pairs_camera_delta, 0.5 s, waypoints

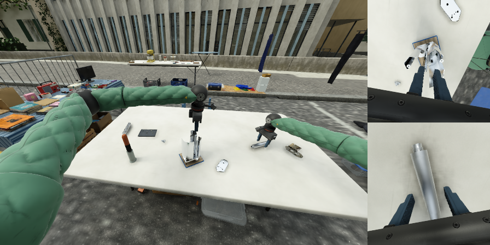R 600 153 936, 0 82 57, -30 -54 78, 61. L 73 32 713, 0 82 57, -11 57 -82, 19. Base. Camera 690, 0 -83 -56

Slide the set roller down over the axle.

R: position x=-1 y=+12 z=+9 rotation rx=-0.1 ry=+0.1 rz=-0.2 grip=-5 | L: position x=+0 y=+0 z=+0 | base forward=+0 left=+0 turn_left=+0.0
